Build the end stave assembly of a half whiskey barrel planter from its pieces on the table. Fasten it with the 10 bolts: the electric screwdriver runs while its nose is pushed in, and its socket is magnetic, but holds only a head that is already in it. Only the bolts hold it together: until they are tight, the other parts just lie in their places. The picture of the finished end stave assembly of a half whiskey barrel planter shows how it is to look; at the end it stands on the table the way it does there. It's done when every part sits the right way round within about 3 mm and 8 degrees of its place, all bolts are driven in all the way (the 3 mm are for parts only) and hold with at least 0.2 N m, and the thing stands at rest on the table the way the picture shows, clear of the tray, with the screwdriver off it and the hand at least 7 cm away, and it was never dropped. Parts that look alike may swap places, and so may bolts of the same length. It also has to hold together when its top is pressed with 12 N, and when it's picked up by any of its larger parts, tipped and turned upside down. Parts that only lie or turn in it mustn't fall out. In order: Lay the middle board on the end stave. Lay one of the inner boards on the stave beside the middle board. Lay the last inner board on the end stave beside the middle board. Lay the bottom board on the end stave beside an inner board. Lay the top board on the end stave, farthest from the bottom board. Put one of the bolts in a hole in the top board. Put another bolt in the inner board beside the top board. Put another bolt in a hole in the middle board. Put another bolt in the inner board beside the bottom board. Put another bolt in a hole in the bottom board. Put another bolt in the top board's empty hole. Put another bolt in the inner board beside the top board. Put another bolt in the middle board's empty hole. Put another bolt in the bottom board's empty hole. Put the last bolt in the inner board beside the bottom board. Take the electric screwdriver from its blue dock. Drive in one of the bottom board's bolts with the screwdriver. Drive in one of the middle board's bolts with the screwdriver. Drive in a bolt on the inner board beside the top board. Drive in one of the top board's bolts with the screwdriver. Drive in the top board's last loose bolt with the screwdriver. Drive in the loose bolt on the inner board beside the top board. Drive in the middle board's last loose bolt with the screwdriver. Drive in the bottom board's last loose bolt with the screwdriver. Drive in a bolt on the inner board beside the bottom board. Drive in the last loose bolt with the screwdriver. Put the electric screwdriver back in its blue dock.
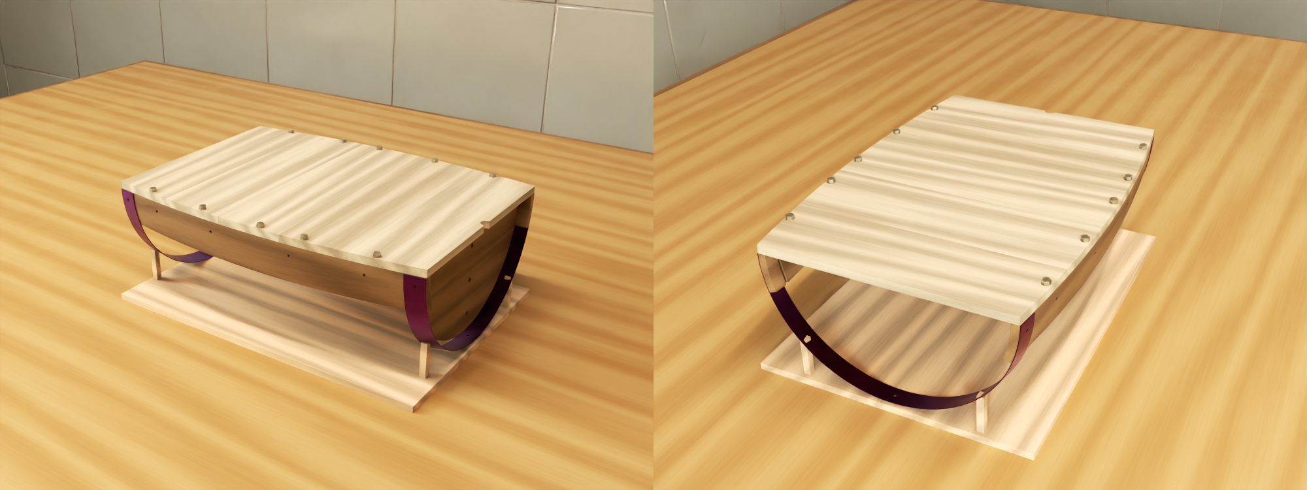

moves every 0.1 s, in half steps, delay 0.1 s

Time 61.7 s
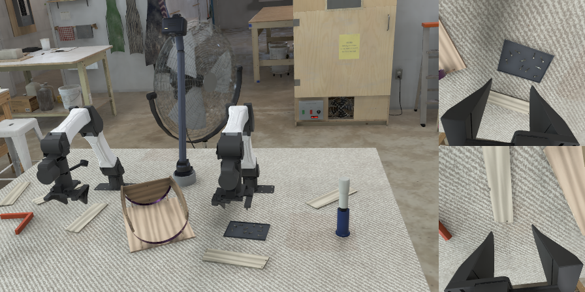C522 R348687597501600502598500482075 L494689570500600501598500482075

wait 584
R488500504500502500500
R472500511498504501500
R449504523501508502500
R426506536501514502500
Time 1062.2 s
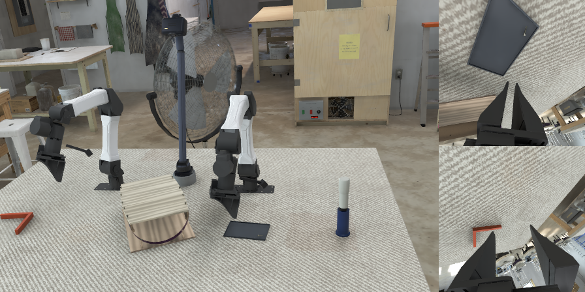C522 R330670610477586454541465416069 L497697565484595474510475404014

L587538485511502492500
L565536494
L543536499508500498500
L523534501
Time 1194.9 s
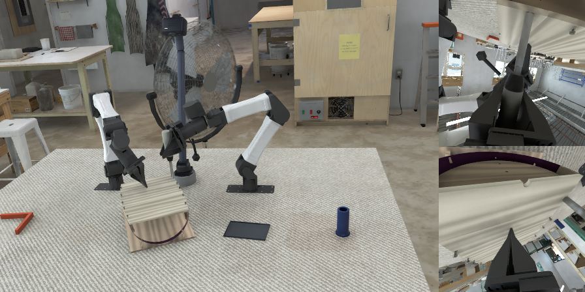C522 R411684613554578469578467552000 L425657630411525461541504409029

hold
hold
hold
hold
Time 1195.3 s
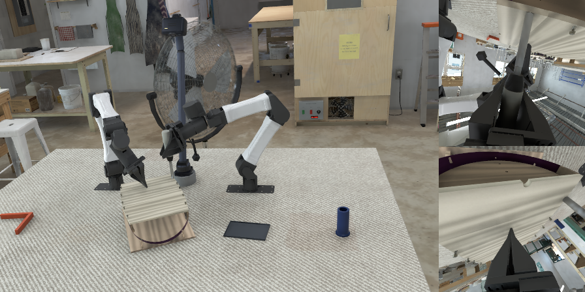C522 R411684613554578469578467552000 L425657630411525461541504409029

hold
hold
hold
hold
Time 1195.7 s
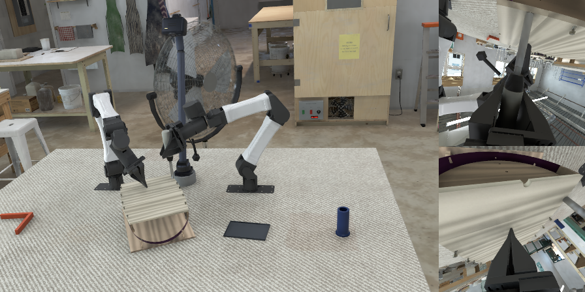C522 R411684613554578469578467552000 L425657630411525461541504409029

hold
hold
hold
hold
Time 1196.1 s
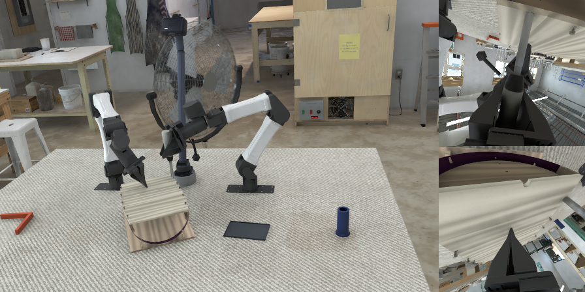C522 R411684613554578469578467552000 L425657630411525461541504409029

hold
hold
hold
hold
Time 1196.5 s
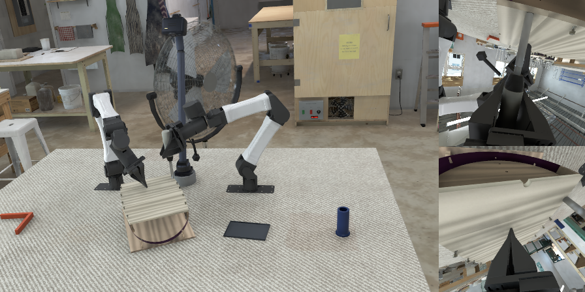C522 R411684613554578469578467552000 L425657630411525461541504409029

hold
hold
hold
hold
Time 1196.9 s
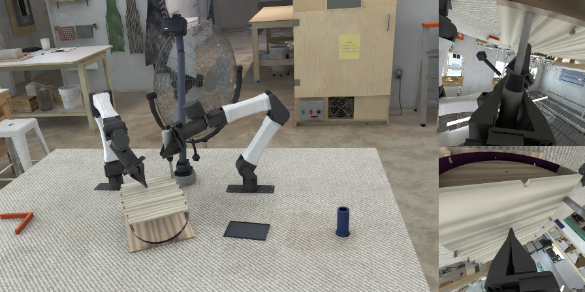C522 R411684613554578469578467552000 L425657630411525461541504409029

hold
hold
hold
hold
